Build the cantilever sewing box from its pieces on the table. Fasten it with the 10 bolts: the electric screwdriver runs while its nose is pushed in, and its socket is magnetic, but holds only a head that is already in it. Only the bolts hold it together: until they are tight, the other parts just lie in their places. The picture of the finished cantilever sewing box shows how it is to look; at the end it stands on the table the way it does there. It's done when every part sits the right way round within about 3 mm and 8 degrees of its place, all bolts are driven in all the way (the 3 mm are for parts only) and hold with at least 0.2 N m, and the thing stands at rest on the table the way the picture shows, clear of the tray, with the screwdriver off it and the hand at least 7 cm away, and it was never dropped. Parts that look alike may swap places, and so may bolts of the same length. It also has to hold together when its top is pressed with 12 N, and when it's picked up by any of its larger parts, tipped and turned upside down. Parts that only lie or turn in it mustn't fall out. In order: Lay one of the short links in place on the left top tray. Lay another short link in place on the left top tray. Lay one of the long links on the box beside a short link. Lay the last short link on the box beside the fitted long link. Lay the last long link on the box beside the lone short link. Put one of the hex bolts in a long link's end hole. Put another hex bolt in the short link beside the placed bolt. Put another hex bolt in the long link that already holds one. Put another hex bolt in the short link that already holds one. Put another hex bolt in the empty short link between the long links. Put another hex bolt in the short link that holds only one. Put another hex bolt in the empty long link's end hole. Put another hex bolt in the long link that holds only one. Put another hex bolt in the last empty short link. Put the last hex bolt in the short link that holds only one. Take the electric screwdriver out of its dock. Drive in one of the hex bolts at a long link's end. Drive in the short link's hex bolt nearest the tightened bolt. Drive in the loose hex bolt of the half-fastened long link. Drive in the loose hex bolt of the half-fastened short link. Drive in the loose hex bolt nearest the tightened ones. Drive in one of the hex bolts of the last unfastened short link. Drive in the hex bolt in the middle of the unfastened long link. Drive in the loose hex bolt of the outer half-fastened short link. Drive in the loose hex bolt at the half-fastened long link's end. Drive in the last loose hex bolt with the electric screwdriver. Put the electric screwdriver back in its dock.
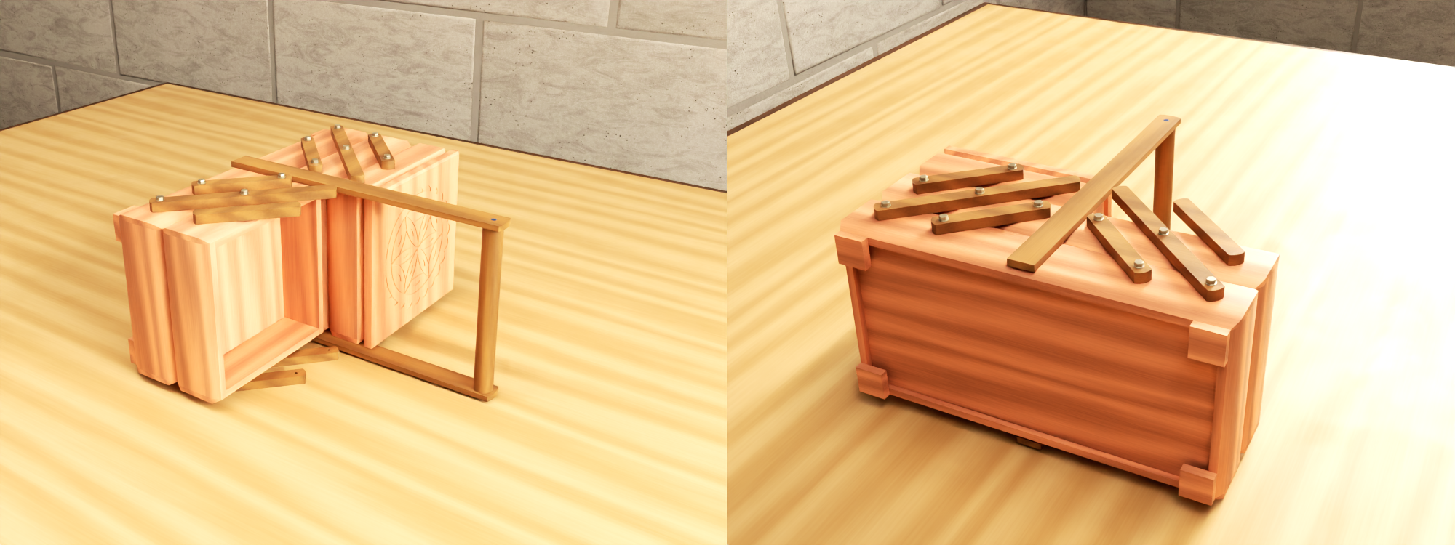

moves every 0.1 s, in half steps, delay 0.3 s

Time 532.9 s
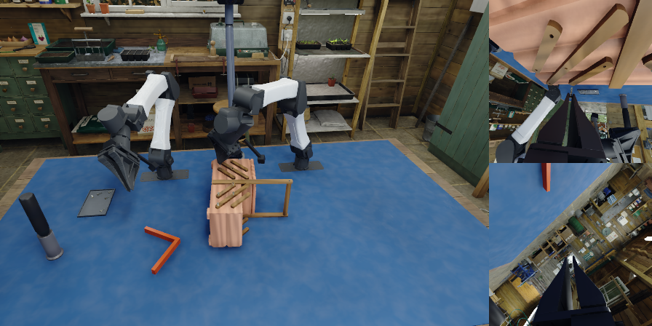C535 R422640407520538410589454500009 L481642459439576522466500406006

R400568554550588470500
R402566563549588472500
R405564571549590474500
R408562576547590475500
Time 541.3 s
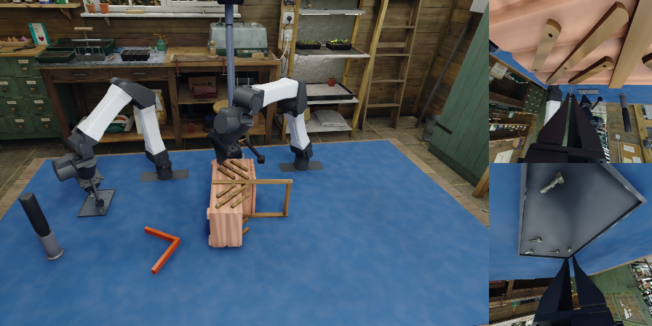C535 R362684463458579545435508424009 L481643459439576522467500406006

R492512499 L497504495
L497504495
L499504496
L497504495
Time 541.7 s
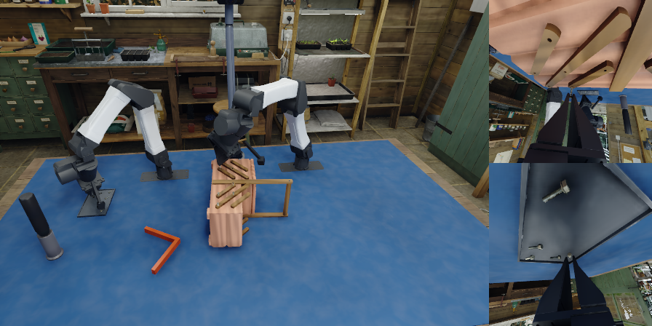C535 R362687463459579545435509424009 L481644459439576522467500406006

R494504499500500502491 L497506495
L497508495
hold
L499506496
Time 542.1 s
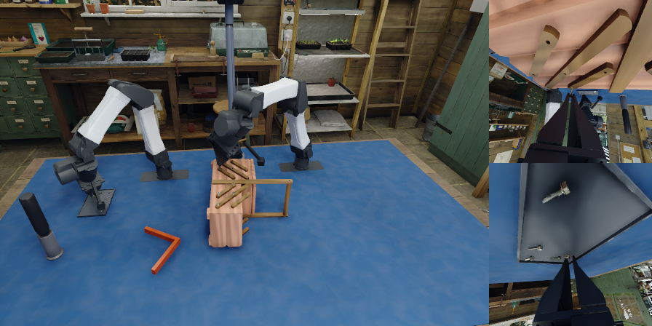C535 R362687463458579545436509424009 L480645459438576522467500406006

hold
hold
hold
hold
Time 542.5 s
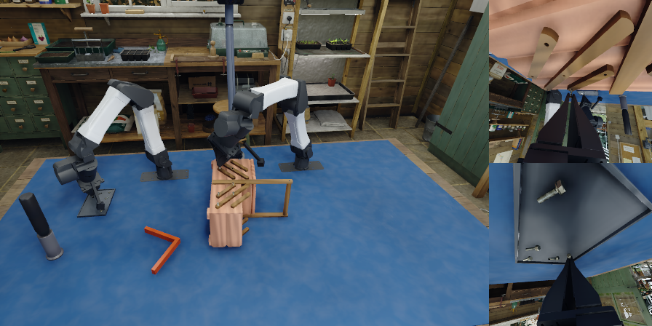C535 R362687463458579545435508424001 L480646459438576522467500406006

hold
hold
hold
hold
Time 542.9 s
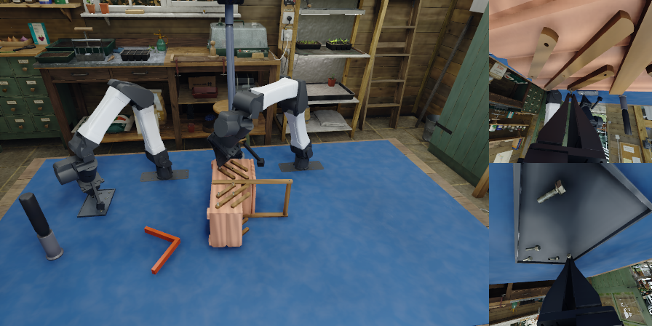C535 R362687463458579545435508424001 L480646459438576522467500406006

hold
hold
hold
hold
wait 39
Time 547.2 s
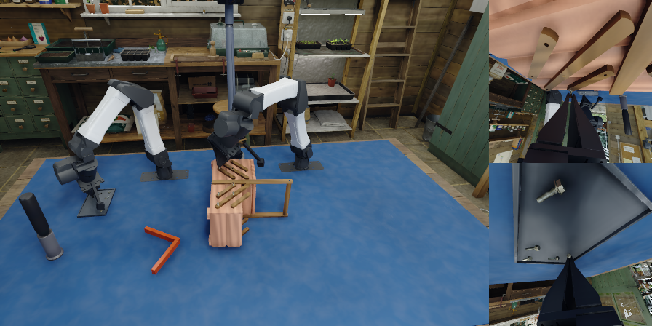C535 R361687463458579545435508424001 L480646459438576522467500406006

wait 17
R500492500
R502472498
R506450487498498500500
R515432472492496497500 L499504496
R531434448485490493500
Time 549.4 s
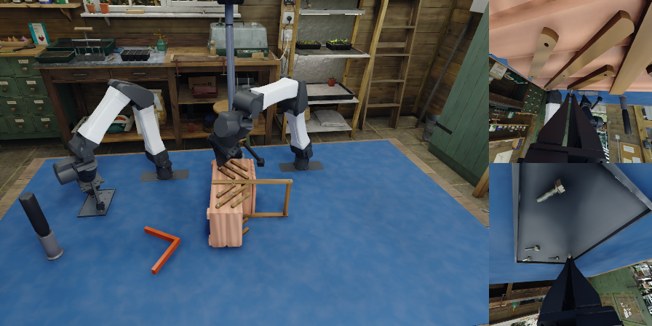C535 R361687463458579545435508424001 L480646459438576522467500406006

R550446421478484488500 L499506496498498500515
R565458399472480485500 L499504496498498500507
R576468385466478482500
R585470380462476482500
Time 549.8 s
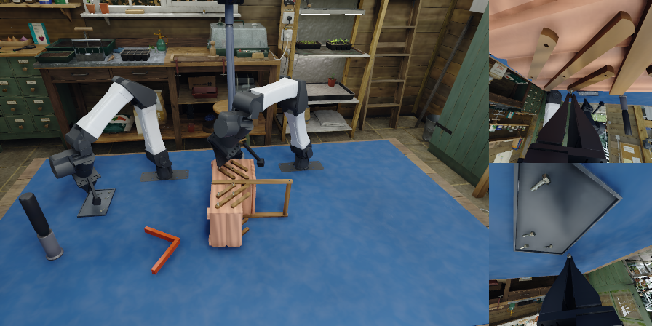C535 R361681459455579541437505423001 L480646459438576522467500406006

R593472380463476480500 L501496496
R601470383463474478500 L501490496
R608470386463474476500 L503484494
R615468395466474474500 L505474495
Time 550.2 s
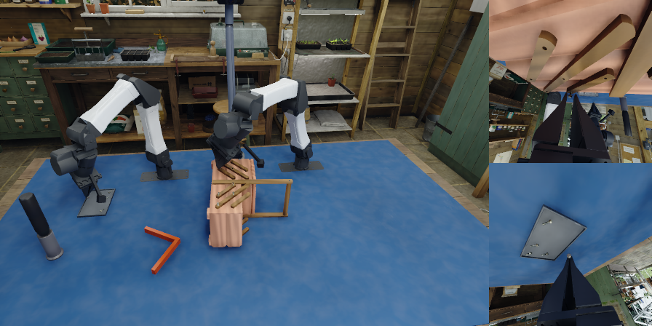C535 R368674444454585525447496415001 L480647459439576522467500406013

R622466401468474474500 L511468498
R627462407468472472500 L512472502
R630458414468472470500
R634456425470472471500
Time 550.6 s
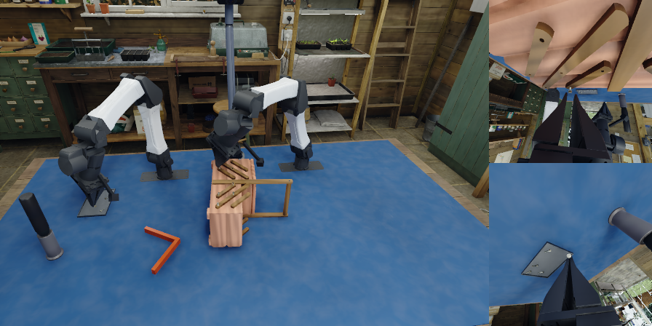C535 R384669426461592501461485409001 L480644457437575520467498406013

R637454431473472469500
R642452438475472469500
R645448447477470468500
R647444459477470468500
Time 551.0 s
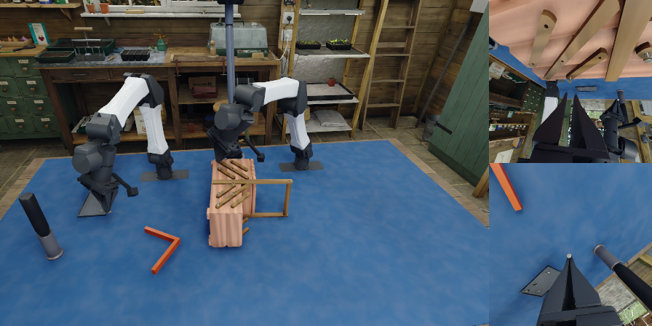C535 R402663413473595483473476407001 L481640457437575520468498405013

R649440470479470466500
R651438480481470466500
R652434489484470465500
R651434497486468465500
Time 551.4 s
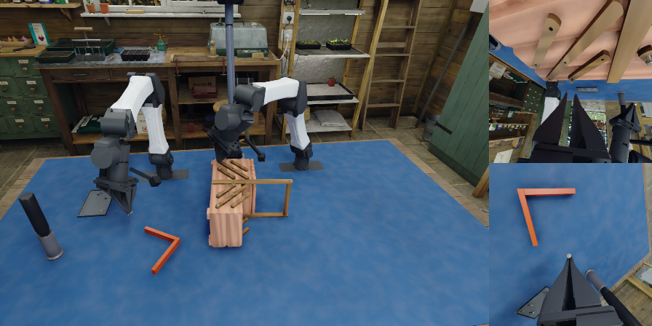C535 R420658406487595471484469406001 L481640458438575520468499405013

R649434506487468465500
R645434516489468466500
R644434526491466466500
R631438530491468466500
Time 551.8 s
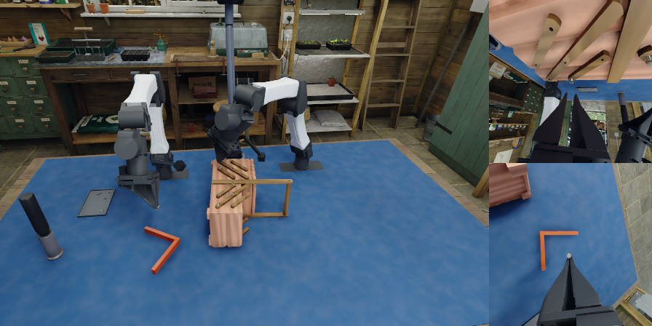C535 R444648403508592462496462408001 L481640458438576520468499405013

R614444531493472468500
R594452530496476473500
R577454525496480477500
R556464519497486483500
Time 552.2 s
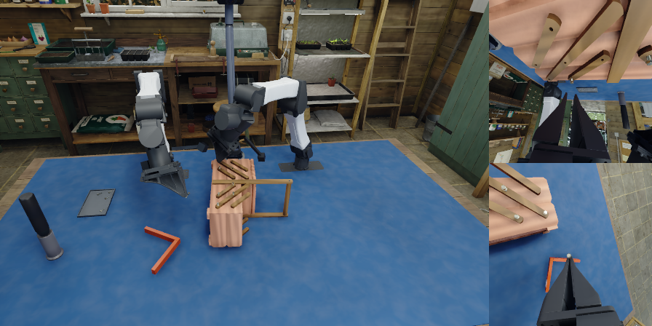C535 R463641406525588460505458410001 L481640458438576520468499405013

R536478514498490488500
R521488508
hold
hold
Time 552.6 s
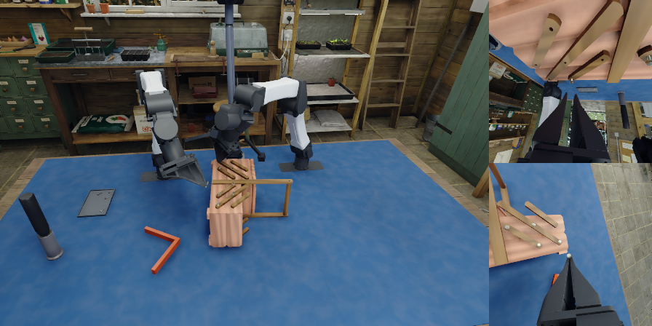C535 R477634410541583463512454412001 L481640458438576520468499405013

hold
hold
R504494501
hold
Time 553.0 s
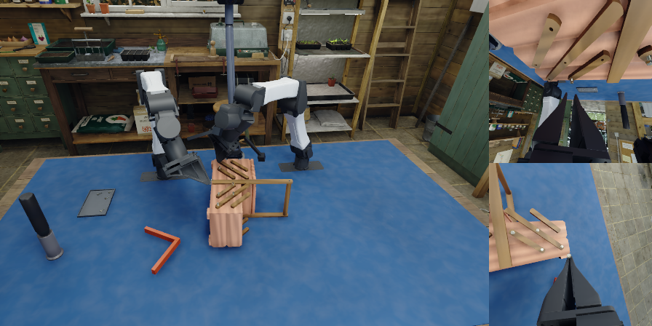C535 R479633412544582464514454412001 L481640458438576520468499405013

hold
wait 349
R504490499 L504498501500500498505
R504480501502500498500 L504488501
R500462502505502497500 L504474490495496503497
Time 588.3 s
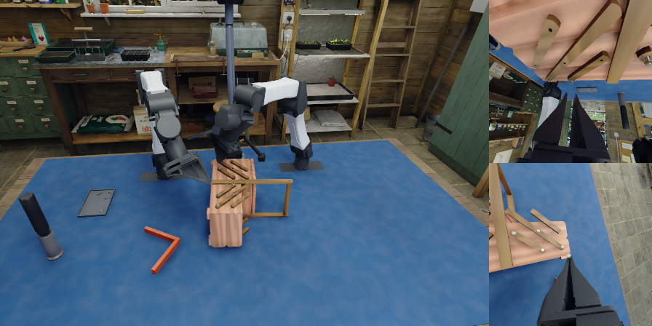C535 R480633412544582464514454412001 L481640458438576520468499405013

R489448506511506498500 L500462476486490510500
R476456524519508493500 L499454459479482519500
R464482549533508485500 L496440440468474531500
R459504564538508478500 L492422424464468545500
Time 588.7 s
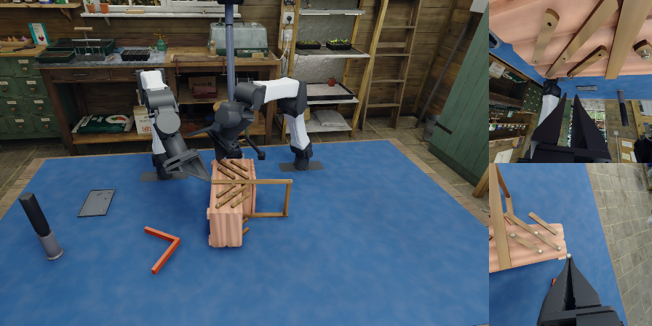C535 R480629411545581462513452413001 L481638457437575519468497405015

R467506567533504473500 L486398413462466557500
R481496554523502471500 L482380402465462565500
R492488535512500476500 L477376393470460570500
L476396389481456566500
